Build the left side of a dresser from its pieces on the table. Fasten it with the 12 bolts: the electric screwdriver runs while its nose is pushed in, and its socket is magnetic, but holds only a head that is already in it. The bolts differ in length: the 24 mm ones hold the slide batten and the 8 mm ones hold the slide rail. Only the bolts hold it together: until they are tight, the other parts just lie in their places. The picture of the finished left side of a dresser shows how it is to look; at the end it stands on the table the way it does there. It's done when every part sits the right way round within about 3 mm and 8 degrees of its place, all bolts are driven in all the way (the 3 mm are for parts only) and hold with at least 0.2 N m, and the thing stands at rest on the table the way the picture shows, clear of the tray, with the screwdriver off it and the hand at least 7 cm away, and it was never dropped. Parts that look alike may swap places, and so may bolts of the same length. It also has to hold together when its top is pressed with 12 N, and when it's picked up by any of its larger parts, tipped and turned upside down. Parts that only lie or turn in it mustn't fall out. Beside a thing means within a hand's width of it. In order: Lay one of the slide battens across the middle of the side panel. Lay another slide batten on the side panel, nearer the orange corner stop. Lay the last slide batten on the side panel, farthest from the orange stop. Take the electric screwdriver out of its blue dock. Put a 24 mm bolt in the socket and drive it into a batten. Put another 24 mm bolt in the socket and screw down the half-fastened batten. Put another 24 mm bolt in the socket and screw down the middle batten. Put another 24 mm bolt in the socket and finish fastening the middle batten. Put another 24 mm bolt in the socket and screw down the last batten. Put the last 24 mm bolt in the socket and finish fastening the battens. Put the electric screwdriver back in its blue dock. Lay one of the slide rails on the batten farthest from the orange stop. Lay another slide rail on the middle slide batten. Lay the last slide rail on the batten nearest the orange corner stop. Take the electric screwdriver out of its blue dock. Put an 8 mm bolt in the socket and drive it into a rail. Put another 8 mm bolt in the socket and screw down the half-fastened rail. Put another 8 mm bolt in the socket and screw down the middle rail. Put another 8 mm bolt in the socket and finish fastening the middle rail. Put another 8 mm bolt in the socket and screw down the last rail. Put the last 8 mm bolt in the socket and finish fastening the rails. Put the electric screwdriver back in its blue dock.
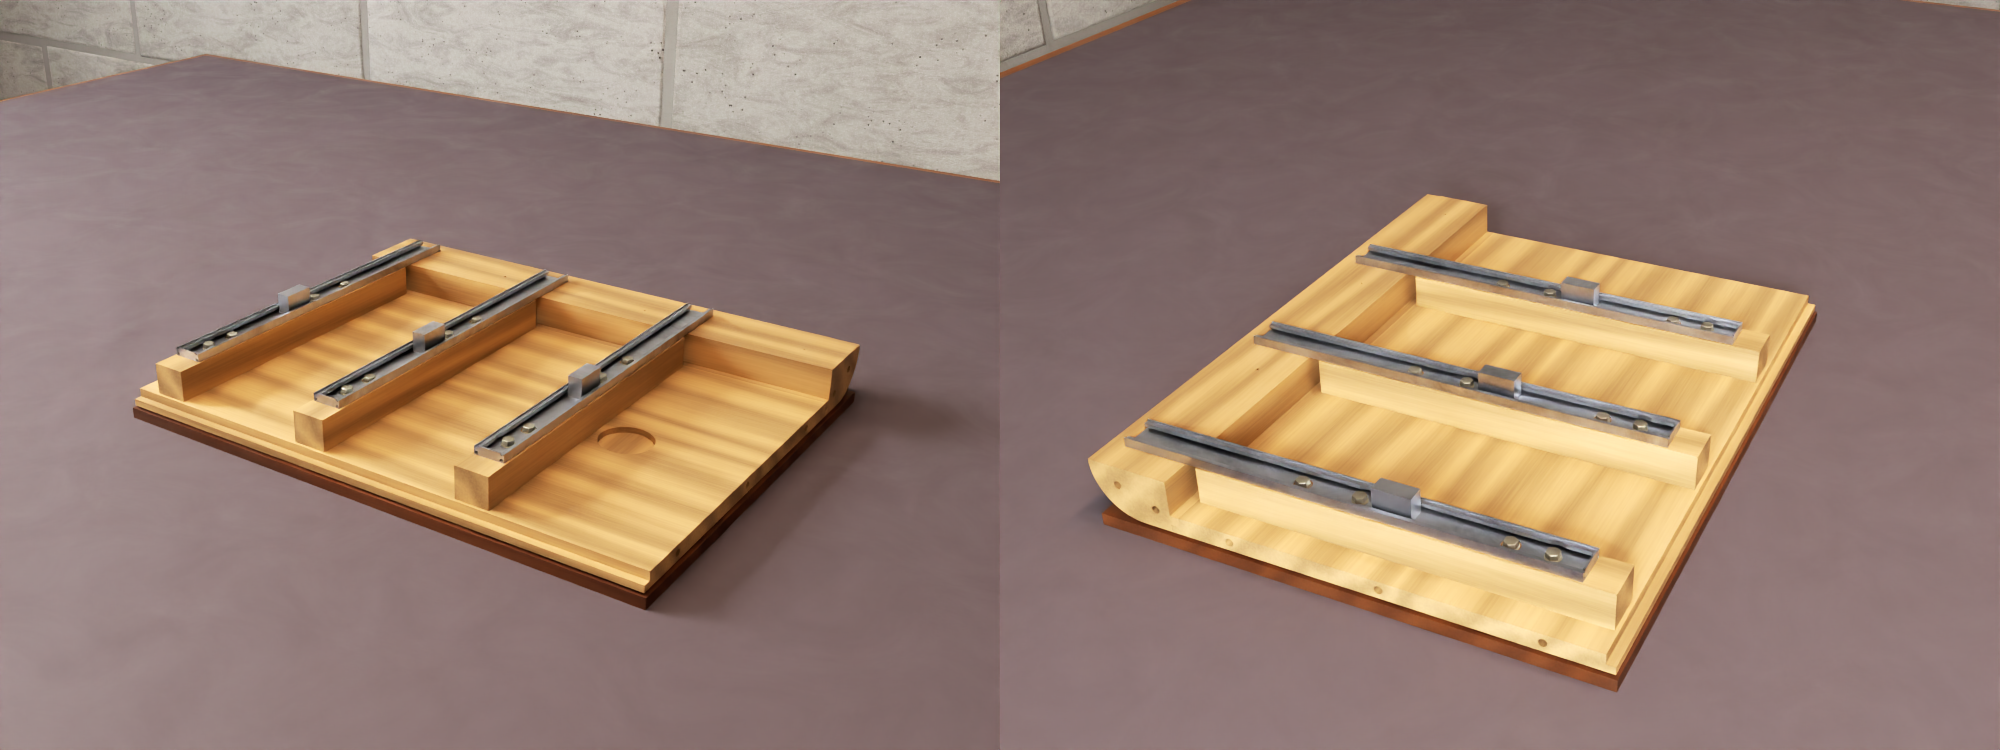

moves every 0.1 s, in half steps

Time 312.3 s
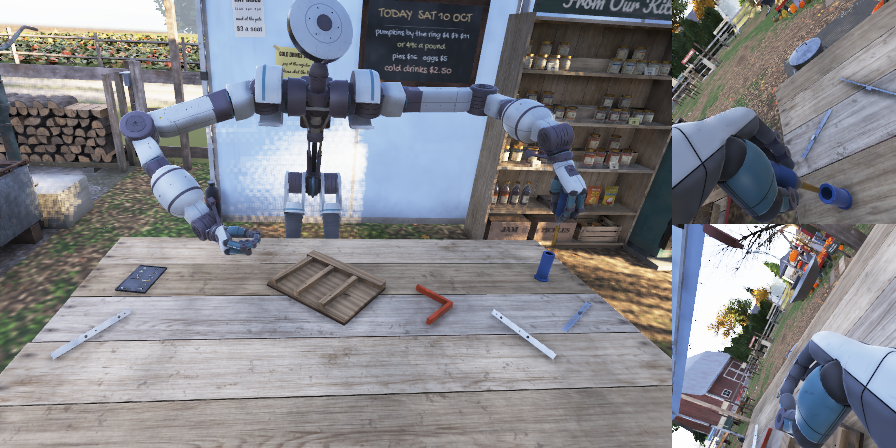C525 R454645524599492491492512401000t524550633i528565635m509555582e331585613 L701620551514599509473495596022t522469653i533426654m509428654e661550681

hold
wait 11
Lt500475493
hold
hold
Lt501475493
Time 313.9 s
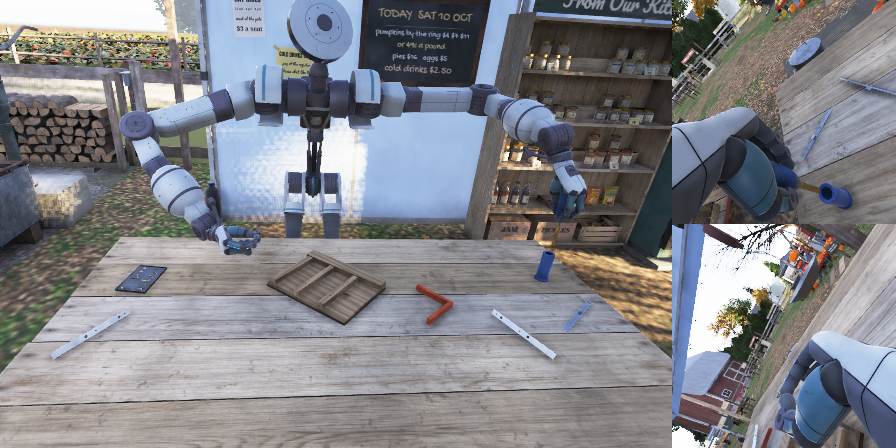C525 R454645524599492491492512401000t524550633i528565635m509555582e331585613 L701620551514599509473495596022t522469653i533426654m509428654e661550681

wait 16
Lm499513494
hold
hold
hold
hold
hold
hold
hold
hold
hold
hold
hold
hold
hold
hold
L498494499
L500478500
L494464498500502500500
L474458496501504503500
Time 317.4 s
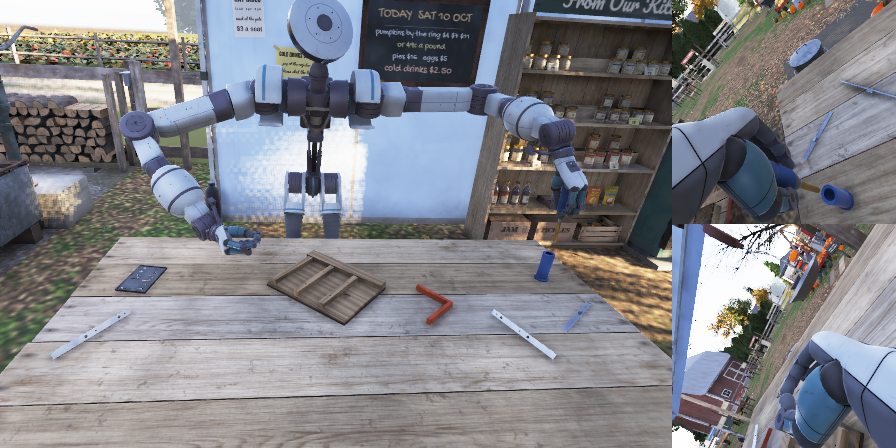C525 R454645524599492491492512401000t524550633i528565635m509555582e331585613 L701617551515598509473495596022t522469653i533426654m510428655e661550682

L446464496501508503500
L419476492500514504500
L404486488502518505500
L395494488502518505500e501508498
L392496489501518507500
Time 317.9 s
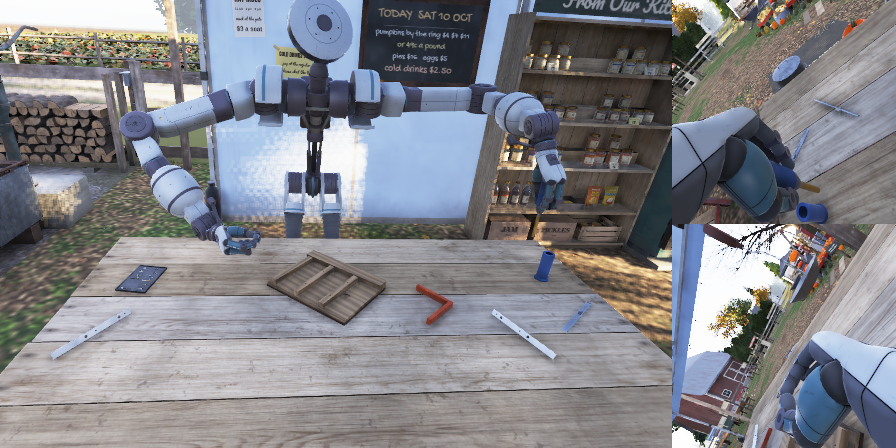C525 R454645524599492491492512401000t524550633i528565635m509555582e331586613 L678612548512599509487493599022t522469653i533426654m510428655e661549683

L393496492501518507500
L394492490501518507500
L390492491501518507500
L388492490501518507500
L390492495501520507500
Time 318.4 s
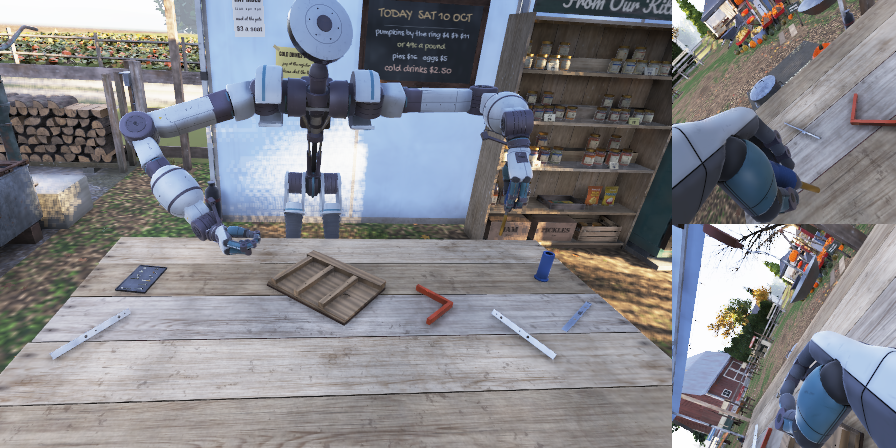C525 R454645524599492491492512401000t524550633i528565635m509555582e331586613 L649610545509599508503492600022t522469653i533426654m510428655e661550680

L392490496501520507500
L393490494501518507500
L392494491501518507500
L392494485501518507500
L392492481501518507500
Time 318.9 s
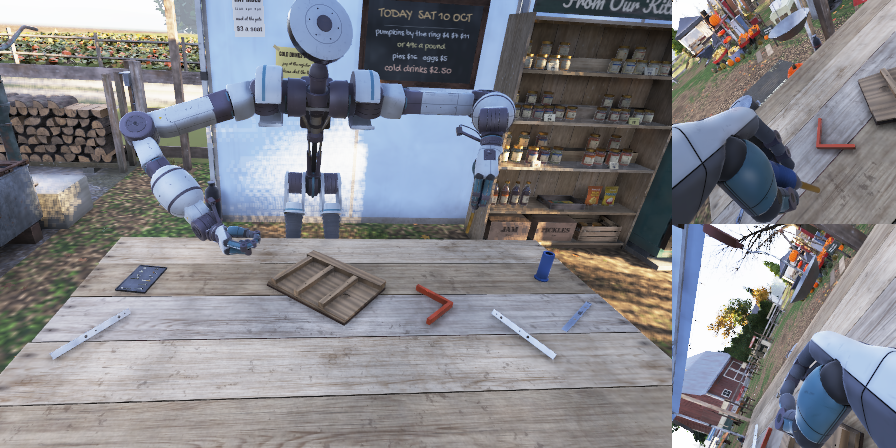C525 R454645524599492491492512401000t524550633i528565635m509555582e331586613 L625609543505600507519492598022t522469653i533426654m510428655e662553673

L392490481500520504500
L394488486501520503500e498518445
L393486492499520502500
L392486496499520502500
L392498496501520503500e493522437
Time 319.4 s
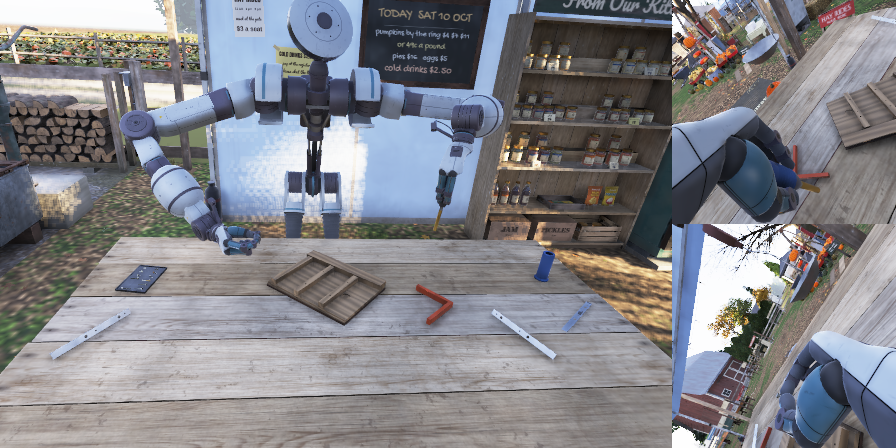C525 R454645524599492491492512401000t524550633i528565635m509555582e331585612 L597607540504600507536492593022t522469653i533426654m510428654e661559658

L392492491499520502500
L390494491499520502500
L385496491499518502500e481524417
L390498491499518502500
L392494489499520502500
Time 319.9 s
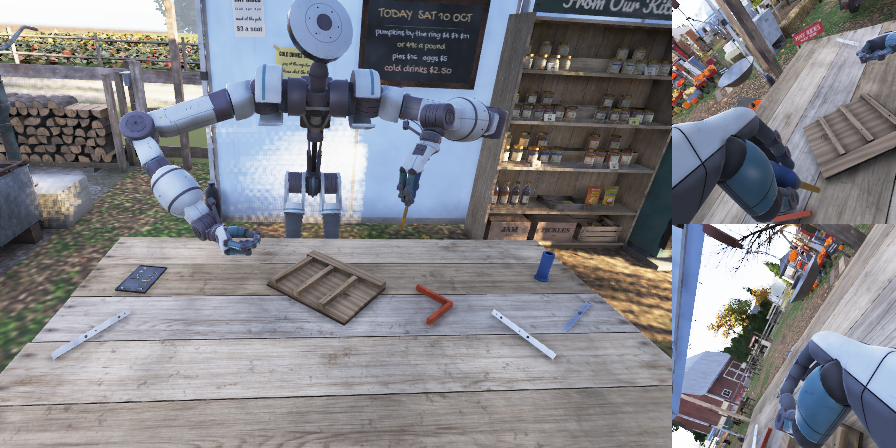C525 R454645524599492491492512401000t524550633i528565635m509555582e331585613 L568606537505600505551493586022t522469653i533426654m510428654e657565638

L392492489499520502500
L390492489499520502500e463518408
L390490489497520501500
L390488489498520499500
L390490489498520499500
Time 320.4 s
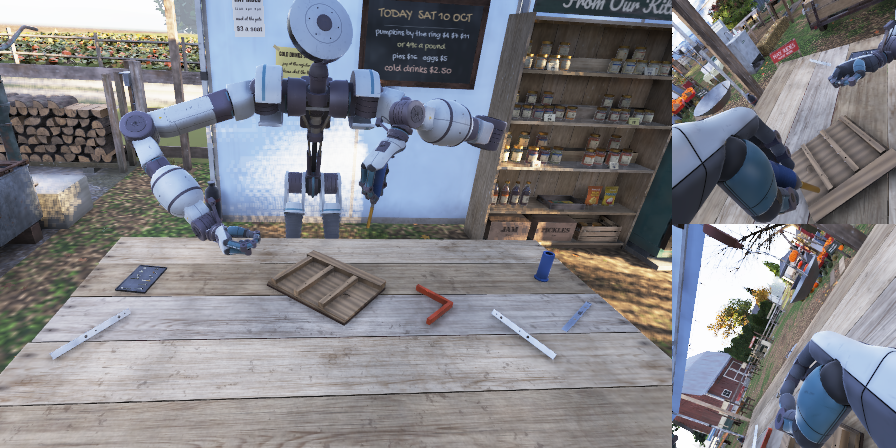C525 R454645524599492491492512401000t524550633i528565635m509555582e331585613 L538604533505600503567494574022t522469653i533426654m510428654e648571614

L391492487498520499500e442512408
L393494488498520499500
L392492489496518499500
L394494490496518499500
L396492491494520498500e428500422
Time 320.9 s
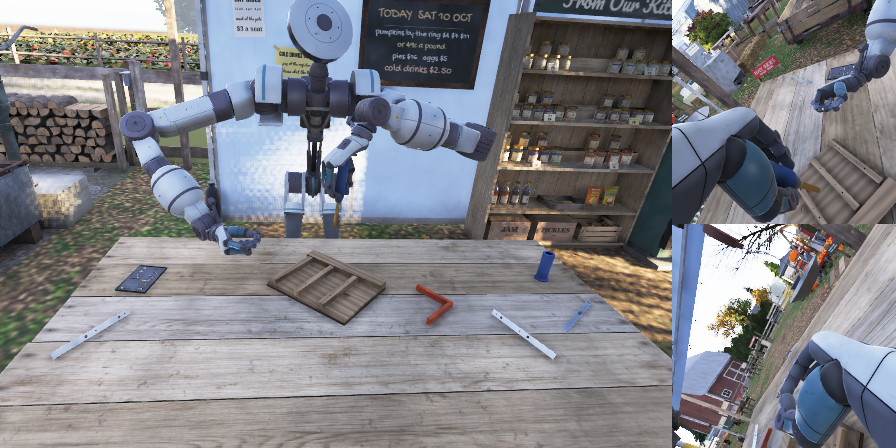C525 R454645524599492491492512401000t524550633i528565635m509555582e331585613 L510603529507600500578494562022t522469653i533426654m510428654e631574591

L395490495494520498500
L392488496494520498500
L390488495496520499500
L389488492496520499500e409490431
L389492488497520497500
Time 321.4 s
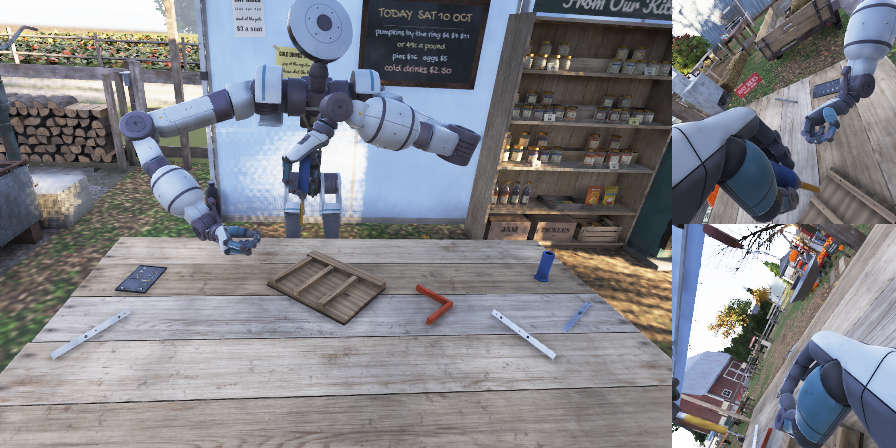C525 R454645524599492491492512401000t524550633i528565635m509555582e331586613 L485601527509599496587494548022t522469653i533426654m510428654e609573571

L389492486495520496500
L389492488494518498500
L394494490494518498500e406488456
L406498493496516499500
L425502494496514500500m498513495
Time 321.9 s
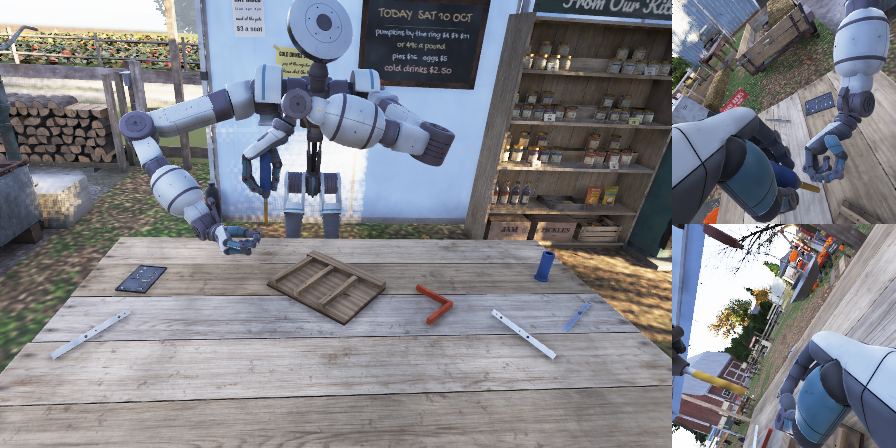C525 R453645524599492491492512401000t524550633i528565635m509555582e331585613 L456600524512599491594492533022t522469653i533426654m510428654e584570558

L452520496497510501500
L478532496
L494534500
L499526502t500475493
L501512503
